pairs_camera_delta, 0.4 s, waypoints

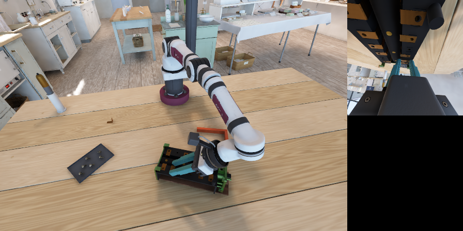R 4 165 498, -66 42 62, -26 65 -72, 24. Camera 539, -4 -75 -66

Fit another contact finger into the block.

position x=+0 y=+0 z=+0 grip=+15
